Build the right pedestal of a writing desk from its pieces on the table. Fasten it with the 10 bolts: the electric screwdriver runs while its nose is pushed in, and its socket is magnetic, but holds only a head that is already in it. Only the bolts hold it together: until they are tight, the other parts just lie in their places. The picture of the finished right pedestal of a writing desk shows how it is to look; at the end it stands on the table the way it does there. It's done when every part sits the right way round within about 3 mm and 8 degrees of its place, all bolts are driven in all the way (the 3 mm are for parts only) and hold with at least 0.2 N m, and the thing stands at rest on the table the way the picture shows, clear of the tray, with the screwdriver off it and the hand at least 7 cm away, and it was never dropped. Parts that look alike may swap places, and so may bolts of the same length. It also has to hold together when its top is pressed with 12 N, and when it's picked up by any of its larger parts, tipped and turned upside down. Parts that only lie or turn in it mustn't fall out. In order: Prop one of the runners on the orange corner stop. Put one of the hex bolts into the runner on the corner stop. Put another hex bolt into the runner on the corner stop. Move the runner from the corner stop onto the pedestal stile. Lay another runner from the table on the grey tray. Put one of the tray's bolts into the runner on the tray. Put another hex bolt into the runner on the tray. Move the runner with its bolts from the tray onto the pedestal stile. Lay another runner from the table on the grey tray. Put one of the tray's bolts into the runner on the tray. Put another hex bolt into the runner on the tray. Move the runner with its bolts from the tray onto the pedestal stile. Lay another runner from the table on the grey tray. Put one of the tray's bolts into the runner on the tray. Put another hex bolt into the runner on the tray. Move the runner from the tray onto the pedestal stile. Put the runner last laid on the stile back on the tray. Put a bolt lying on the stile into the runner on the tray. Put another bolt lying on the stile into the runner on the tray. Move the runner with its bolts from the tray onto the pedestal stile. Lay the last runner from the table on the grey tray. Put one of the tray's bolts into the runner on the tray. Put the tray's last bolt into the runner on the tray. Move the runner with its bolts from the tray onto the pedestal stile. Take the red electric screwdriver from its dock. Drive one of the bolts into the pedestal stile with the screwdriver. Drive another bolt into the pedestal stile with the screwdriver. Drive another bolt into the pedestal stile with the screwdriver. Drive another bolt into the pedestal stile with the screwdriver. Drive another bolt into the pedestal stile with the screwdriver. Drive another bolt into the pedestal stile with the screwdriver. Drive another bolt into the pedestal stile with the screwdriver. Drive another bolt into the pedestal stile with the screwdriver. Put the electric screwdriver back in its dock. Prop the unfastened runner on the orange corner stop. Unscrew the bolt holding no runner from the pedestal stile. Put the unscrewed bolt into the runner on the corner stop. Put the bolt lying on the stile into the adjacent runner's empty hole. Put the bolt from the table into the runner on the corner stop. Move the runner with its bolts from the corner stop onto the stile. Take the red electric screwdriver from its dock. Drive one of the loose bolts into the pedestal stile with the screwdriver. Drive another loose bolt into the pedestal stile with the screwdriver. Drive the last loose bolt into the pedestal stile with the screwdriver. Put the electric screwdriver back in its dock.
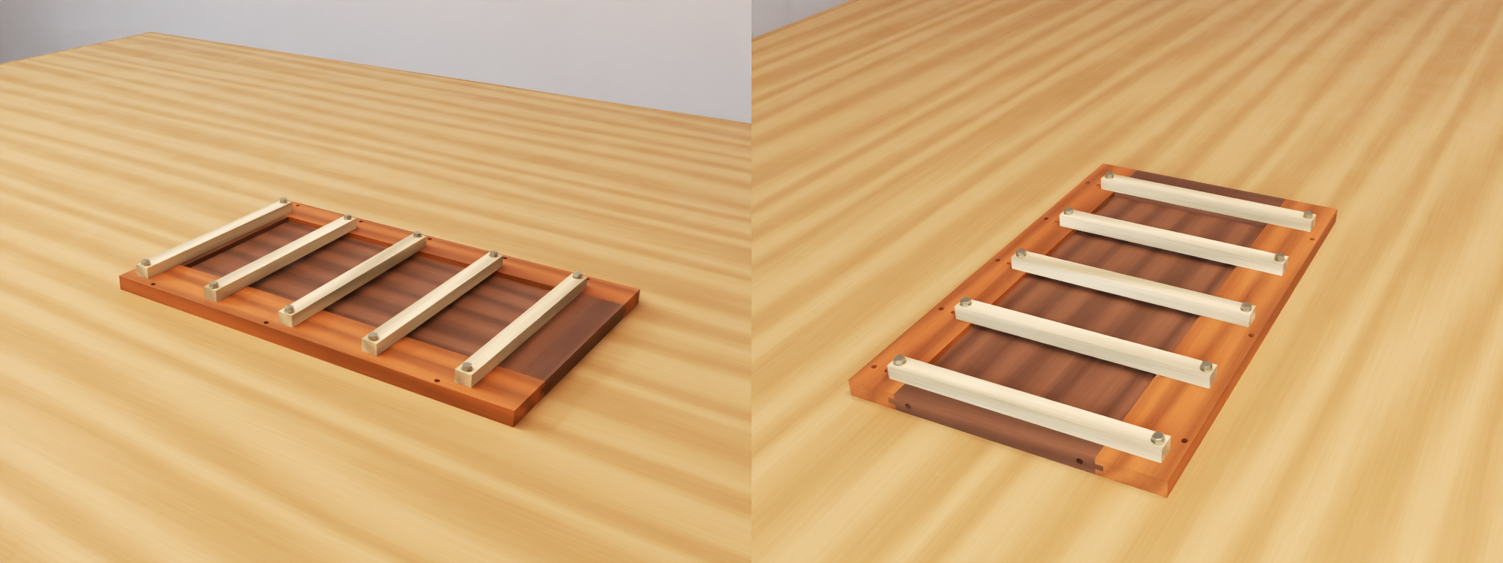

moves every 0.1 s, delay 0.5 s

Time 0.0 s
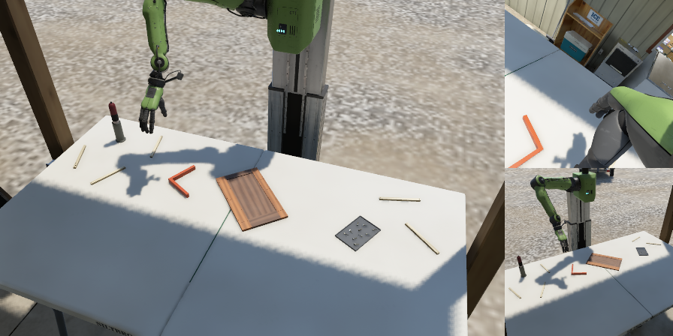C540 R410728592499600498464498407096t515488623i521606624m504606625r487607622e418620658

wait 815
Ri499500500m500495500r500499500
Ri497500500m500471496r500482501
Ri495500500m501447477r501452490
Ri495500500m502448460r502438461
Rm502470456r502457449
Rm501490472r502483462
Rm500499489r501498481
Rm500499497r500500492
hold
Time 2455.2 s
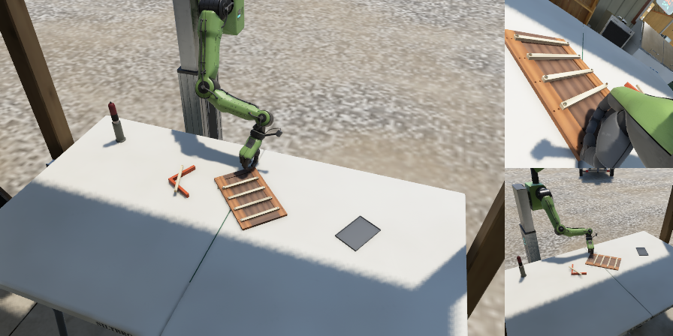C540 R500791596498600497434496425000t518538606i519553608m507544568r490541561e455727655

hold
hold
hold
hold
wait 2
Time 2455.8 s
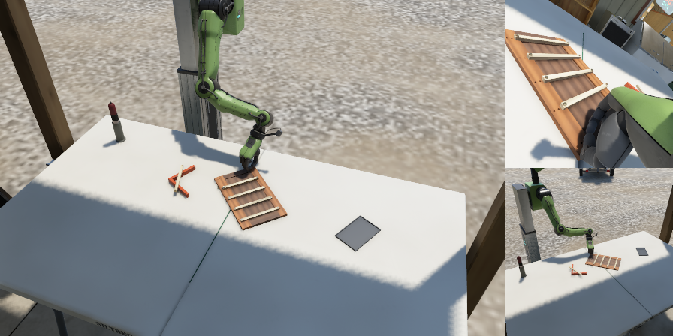C540 R500791596498600497434496425000t518538606i519553608m507544568r490541561e455727655

hold
hold
hold
hold
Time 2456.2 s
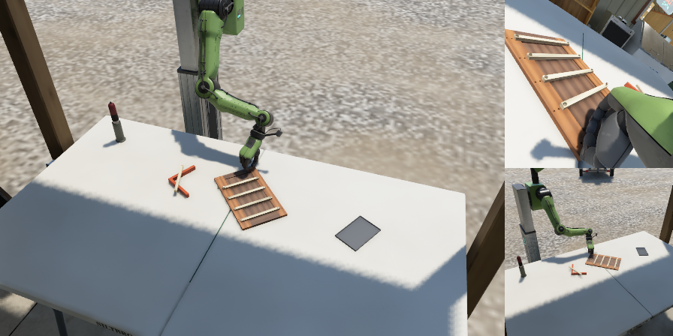C540 R500791596498600497434496425000t518538606i519553608m507544568r490541561e455727655

hold
hold
hold
hold
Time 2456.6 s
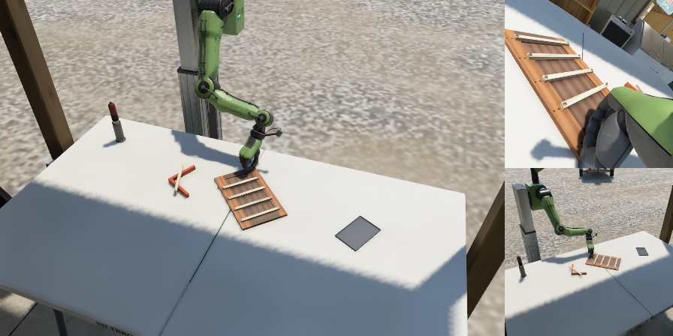C540 R500791596498600497434496425000t518538606i519553608m507544568r490541561e455727655

hold
hold
hold
hold
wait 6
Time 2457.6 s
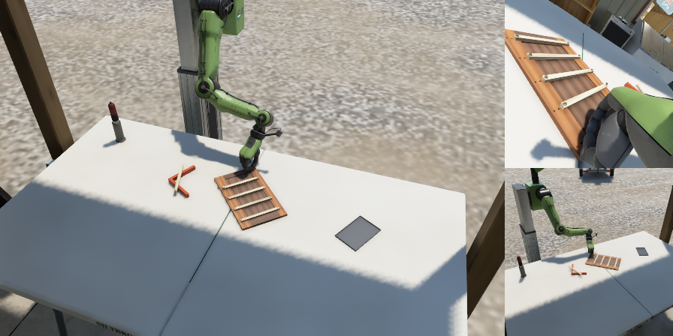C540 R500791596498600497434496425000t518538606i519553608m507544568r490541561e455727655

hold
hold
hold
hold
Rt501501500
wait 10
Ri500499499
Rt500501500i500499500
Rt500499500i500501500
Rt500497500i500503500
Rt500495500i500504500
Ri500504500
Rt500498500i499504500m500500503r500499502
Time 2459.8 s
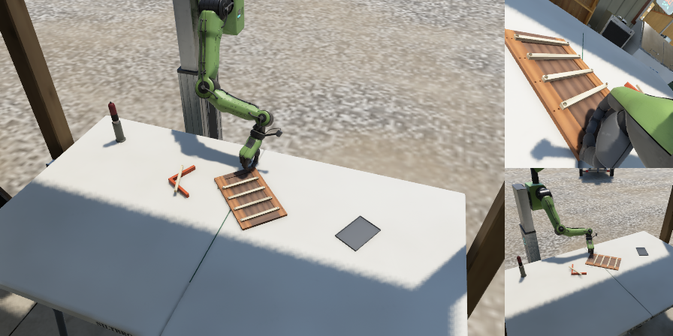C540 R500792596498600497434496425000t518538606i519553608m507544568r490541561e455727655

Ri499503500m500500504r500499504
Rm500500504
Rt499500500m499500503r500500503
hold
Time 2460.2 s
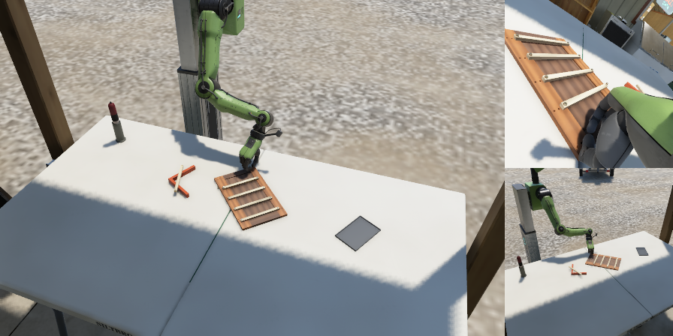C540 R500792596498600497434496425001t518534606i519557608m507544568r490541561e455727655

hold
Rm500500501
hold
hold
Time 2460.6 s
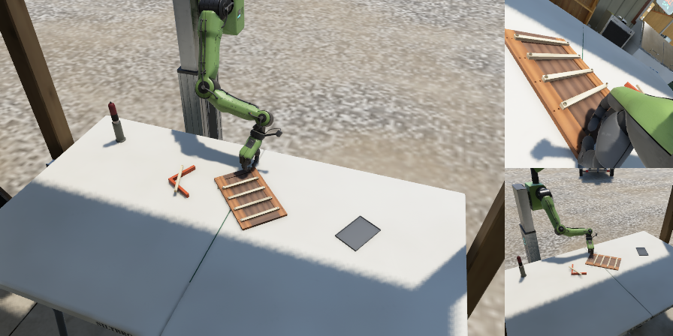C540 R500792596498600497434496425004t518533606i518560608m507544572r490540565e455727655

hold
hold
hold
hold
